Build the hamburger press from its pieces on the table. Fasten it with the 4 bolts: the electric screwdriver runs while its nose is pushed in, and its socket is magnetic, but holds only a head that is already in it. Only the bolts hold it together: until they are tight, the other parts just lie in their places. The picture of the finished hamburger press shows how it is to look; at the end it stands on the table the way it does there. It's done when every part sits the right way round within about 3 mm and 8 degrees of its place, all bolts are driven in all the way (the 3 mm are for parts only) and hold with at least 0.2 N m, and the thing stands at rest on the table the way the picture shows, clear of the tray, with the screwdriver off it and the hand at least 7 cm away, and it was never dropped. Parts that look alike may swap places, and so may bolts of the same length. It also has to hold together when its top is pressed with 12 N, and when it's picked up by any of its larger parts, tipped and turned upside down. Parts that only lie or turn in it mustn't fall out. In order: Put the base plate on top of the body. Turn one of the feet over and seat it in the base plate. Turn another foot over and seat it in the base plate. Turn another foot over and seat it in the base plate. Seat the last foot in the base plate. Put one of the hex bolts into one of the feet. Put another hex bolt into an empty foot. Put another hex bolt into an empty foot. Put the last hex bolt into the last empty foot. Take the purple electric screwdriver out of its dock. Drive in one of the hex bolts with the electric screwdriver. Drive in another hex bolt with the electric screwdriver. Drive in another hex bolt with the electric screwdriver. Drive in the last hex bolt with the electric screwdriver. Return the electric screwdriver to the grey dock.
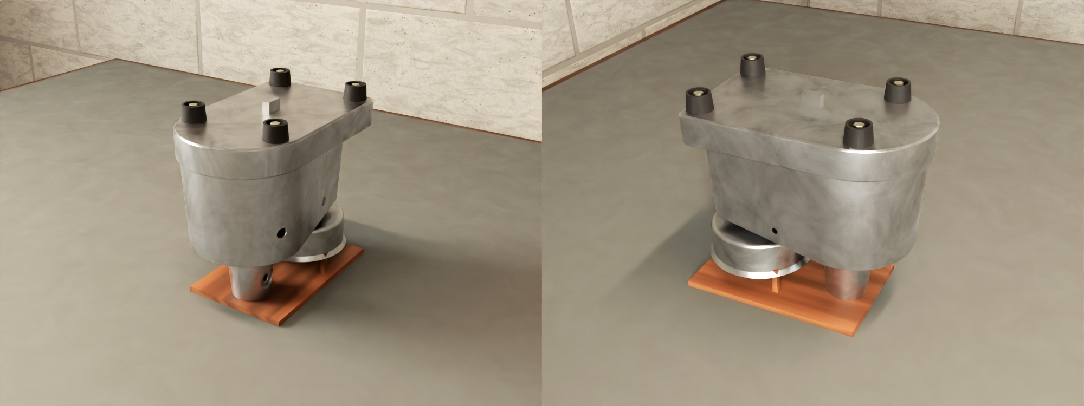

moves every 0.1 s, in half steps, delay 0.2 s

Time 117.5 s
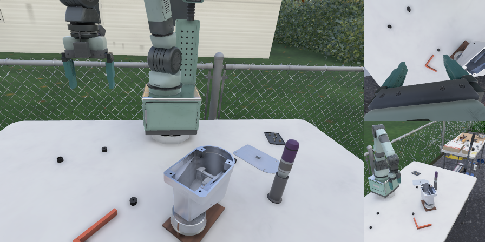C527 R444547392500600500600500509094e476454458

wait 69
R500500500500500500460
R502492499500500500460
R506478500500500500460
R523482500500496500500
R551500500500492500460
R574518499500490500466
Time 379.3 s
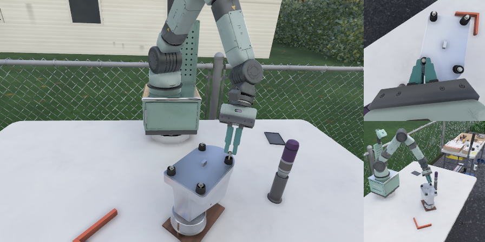C527 R542584368481582446405499531011e520470435

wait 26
R501500502
R503500503
R503500503
R503500503
R503502503
hold
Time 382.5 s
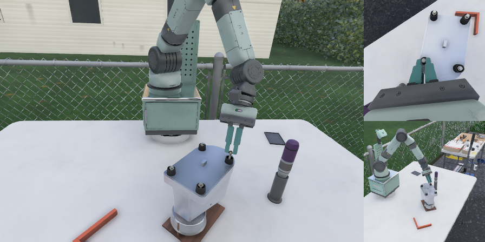C527 R542584369481582446405499531011e520470435

R500504500
R499506498
R500504500
R500504500
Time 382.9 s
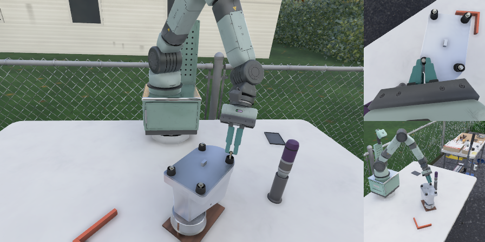C527 R543584369481582446405499531011e520470435

R500504500
R500504500
hold
hold
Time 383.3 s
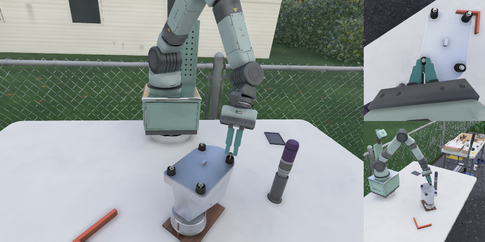C527 R543585369481582446405499531011e521470435

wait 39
R500500500500500500517
hold
hold
hold
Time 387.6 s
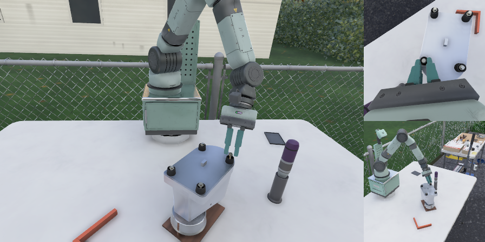C527 R543585369481582446405499531023e521471434

R501492502500500500534
R501474502
R511462502506500498500
R532460507515500495500
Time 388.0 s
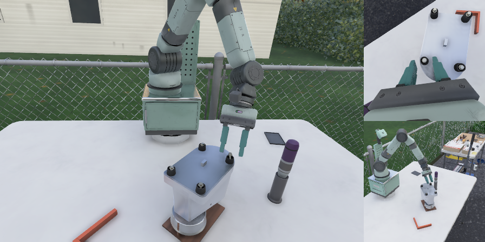C527 R543584369481582446405499531049e521470435

R555464512524500491500
R577468519530500489500
R593474521530500489500
R602480522530500489500
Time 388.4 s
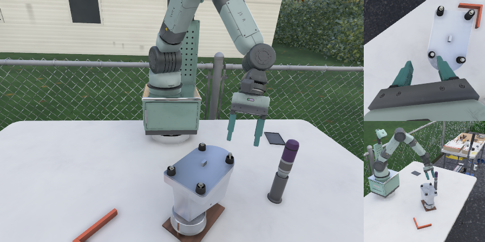C527 R552576371485589457405499532062e516467436

R606486521531500491500
R603494520530500489500
R597502520530500489500
R578510516528500490500
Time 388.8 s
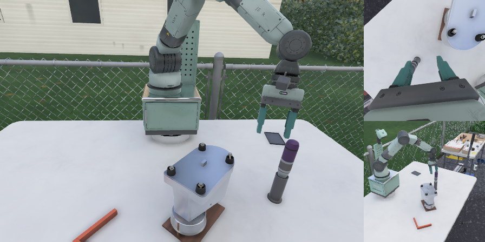C527 R574571376492598479405499531062e518473428

R556516514523500492500
R531520508513500495500
R511518502506500498500
R503510501
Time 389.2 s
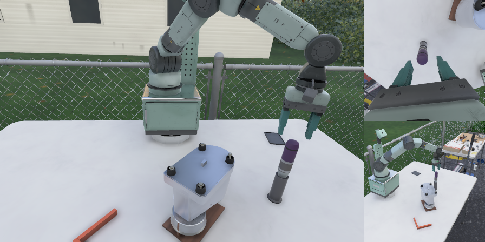C527 R590574380499600498405499531062e524485420

hold
hold
hold
hold
hold
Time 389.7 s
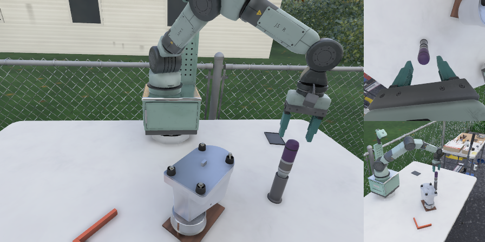C527 R590576380499600500405499531062e525487418

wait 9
R500508500
R502524499
R501544497
R499562498
R499570498
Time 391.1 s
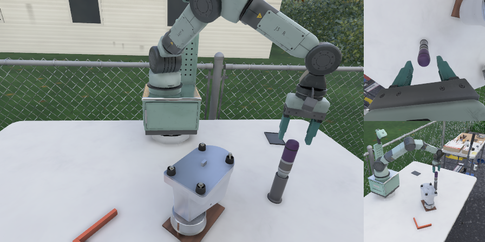C527 R591579380499600500405499531062e526488418

R499558498499500498500
R500542500
R500530500
R500518500
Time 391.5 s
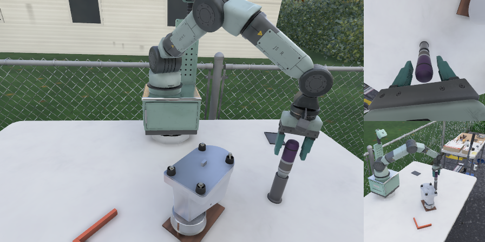C527 R590592379500600500405500531062e528494415

R500506500
hold
R500500500500500500460
R500500500500500500460
R500500500500500500460
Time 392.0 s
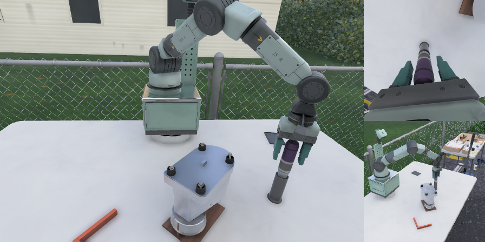C527 R590596380500600500405500531062e529496414

R500500500500500500460
R500500500501500502490
R500500500501500502490
R498500501500500500490
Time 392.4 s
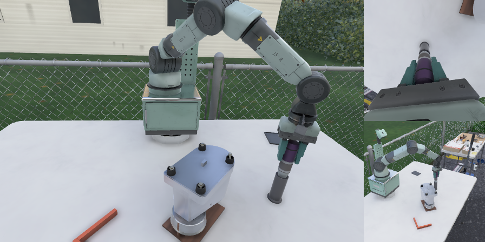C527 R591596379500600500405500531037e529496414

hold
hold
hold
hold
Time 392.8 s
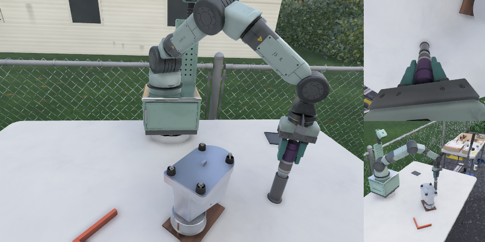C527 R591596379500600500405501531037e529495414

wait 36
R500490500
R500470500
R503442501
R504412501
R503400501
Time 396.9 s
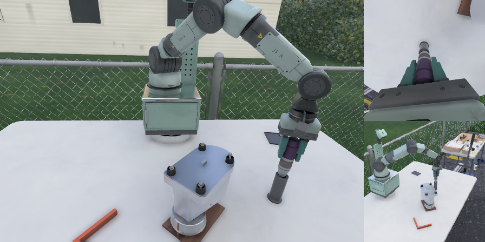C527 R590592380500600500405500531037e528494414

R499402503
R492412501
R484430497
R469442490
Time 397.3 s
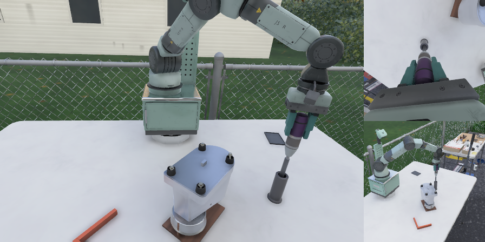C527 R590571380500600500405500531037e525486419

R443440484
R427436480
R417436477
R417442477
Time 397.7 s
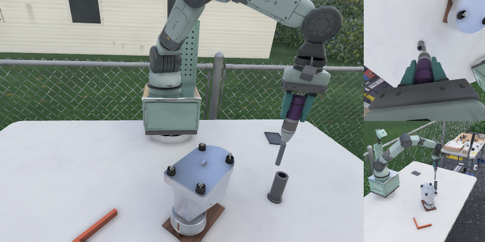C527 R581558377500600500405500531037e518479422

R413442476
R417444477
R417450477
R429462481
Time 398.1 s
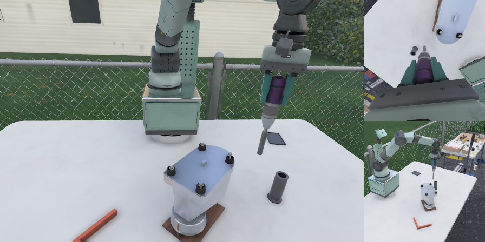C527 R562545372500600500405500531037e505471427

R448476485
R464490490
R479504495
R491508499
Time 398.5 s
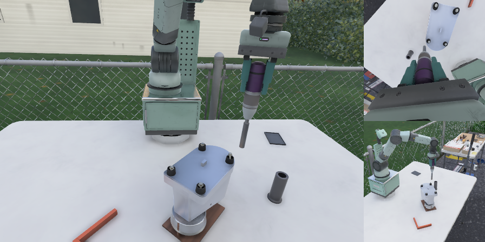C527 R548538368500600500405500531037e497466430

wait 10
R500498500
hold
hold
hold
hold
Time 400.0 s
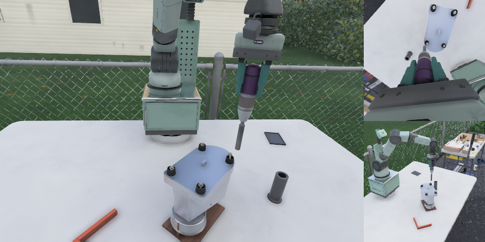C527 R546540368500600500405500531037e496466431

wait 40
R496498499
R490498497
R490498497
R491500499
R491500499
R490500497
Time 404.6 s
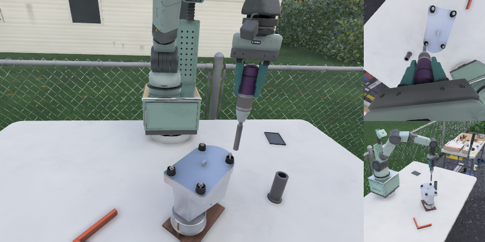C527 R545540368500600500405500531037e495466431

R490500497
R490502497
R493506498
R496508499
